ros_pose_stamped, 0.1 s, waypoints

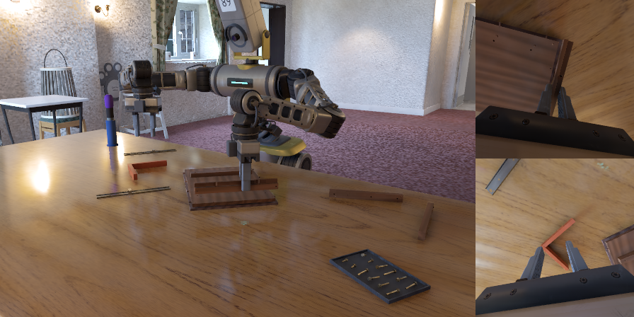R 429 -161 880, 0 0 -100, -50 87 0, 43. L 528 332 823, 1 0 -100, 66 75 1, 13. Base. Camera 1310 906 1151, -77 -59 -26, -61 79 0
right_pose: {position: {x: 0.4290, y: -0.1609, z: 0.8800}, orientation: {x: -0.260, y: 0.966, z: -0.001, w: 0.002}}
right_gripper: {position: 0.0431}
left_pose: {position: {x: 0.5285, y: 0.3315, z: 0.8230}, orientation: {x: 0.354, y: 0.935, z: 0.002, w: 0.006}}
left_gripper: {position: 0.0132}
base: {forward: 0.0000, left: 0.0000, turn_left: 0.000}

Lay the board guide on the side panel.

right_pose: {position: {x: 0.4290, y: -0.1604, z: 0.8801}, orientation: {x: -0.260, y: 0.966, z: -0.001, w: 0.002}}
left_pose: {position: {x: 0.5244, y: 0.3272, z: 0.8206}, orientation: {x: 0.357, y: 0.934, z: 0.001, w: 0.007}}
left_gripper: {position: 0.0000}
base: {forward: 0.0000, left: -0.0001, turn_left: 0.000}
